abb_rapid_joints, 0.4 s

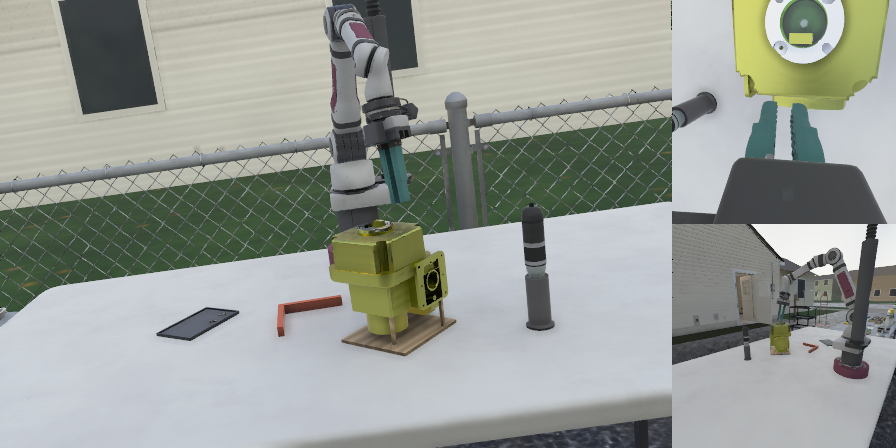R joints -8 19 95 -14 62 38, 447 71 1002, 22 6 -97, -72 -67 -21, 11. Camera 1689 -28 1258, -97 -2 -23, 2 99 -14
MoveAbsJ [-8.1,19.2,94.6,-14.2,61.6,37.8], vmax, fine, tool0;
g_MoveTo 10.6;

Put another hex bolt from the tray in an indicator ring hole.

MoveAbsJ [0.7,16.5,99.5,-14.0,62.3,58.0], vmax, fine, tool0;
